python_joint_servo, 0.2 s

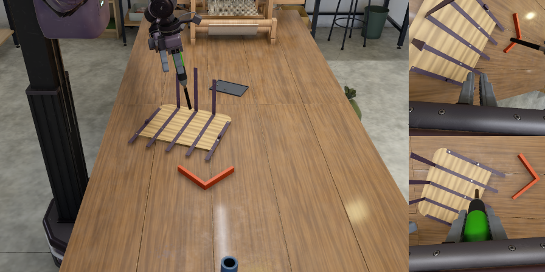R joints 129 48 -125 134 -67 4 -16, 394 -178 1059, 19 2 -98, 13 -99 1, 30. L joints 48 47 -71 132 -57 -30 -18, 333 -15 977, 19 -56 -81, 10 -81 58, 8. Torso joints 803. Base. Camera 471 -1428 1655, 0 82 -57, 100 0 0
right.servo_j([2.250, 0.834, -2.182, 2.336, -1.164, 0.070, -0.285])
right.gripper.move(0.030)
left.servo_j([0.845, 0.813, -1.246, 2.311, -0.999, -0.528, -0.323])
left.gripper.move(0.008)
torso.move(0.803)
base.move(0.000, 0.000, 0.000)

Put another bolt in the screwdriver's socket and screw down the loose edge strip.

right.servo_j([2.295, 0.893, -2.186, 2.321, -1.192, 0.069, -0.332])
right.gripper.move(0.000)
left.servo_j([0.875, 0.828, -1.180, 2.254, -1.109, -0.460, 0.004])
left.gripper.move(0.010)
